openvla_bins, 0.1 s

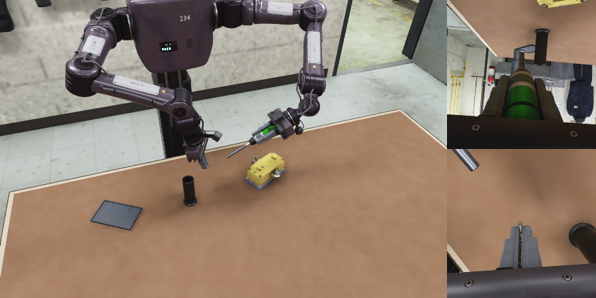R -69 56 1290, 22 70 68, -19 71 -67, 2. L 121 -40 1278, -85 51 9, 30 62 -72, 29. Base. Camera 1736, -1 -76 -65

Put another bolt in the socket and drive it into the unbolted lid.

136 128 129 124 110 107 0 128 128 128 128 128 128 0 128 128 128
